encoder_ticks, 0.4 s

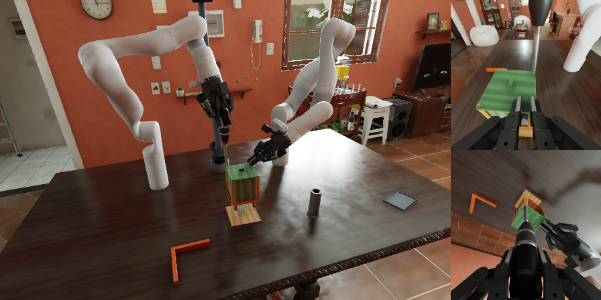R joints -13 41 -118 96 58 96 111, 352 -54 394, 33 19 -93, -50 87 0, 36. L joints -28 33 -40 129 -71 43 147, 373 51 227, 0 -87 -49, -100 0 0, 12. Camera 1140 -254 665, -87 22 -43, 27 96 -5
1895,2519,703,3145,2707,3138,3311,36,1731,2420,1593,3518,1235,2533,3718,12

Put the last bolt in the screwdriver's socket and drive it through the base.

1893,2524,706,3160,2709,3128,3304,0,1736,2423,1596,3519,1236,2523,3717,12
